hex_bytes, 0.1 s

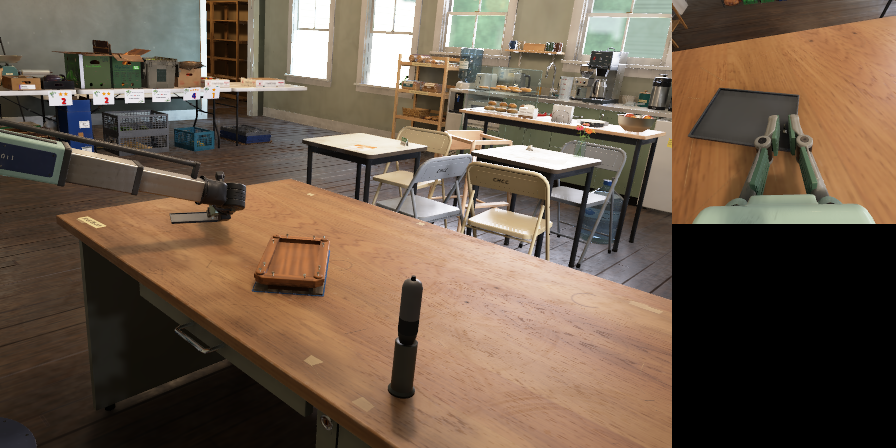R -369 552 1755, -43 47 77, 87 -1 49, 11. Base. Camera 578, 2 31 95, 100 -6 0

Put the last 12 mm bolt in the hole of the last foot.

7F87F38077B2801821E1D800800800
